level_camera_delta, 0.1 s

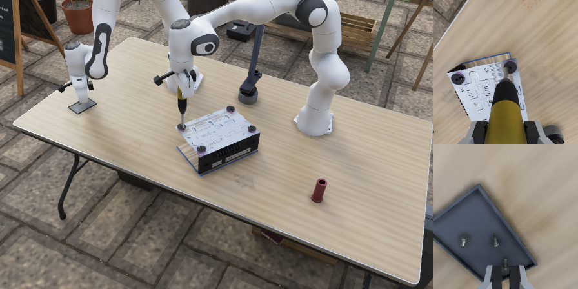R -595 1181 1588, 0 100 0, -30 0 95, 7. L -92 907 1285, 1 100 0, -34 0 94, 37. Camera 1215, 3 68 73, 100 -5 0

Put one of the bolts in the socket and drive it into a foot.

R500500500500500500502 L501499498500500500463
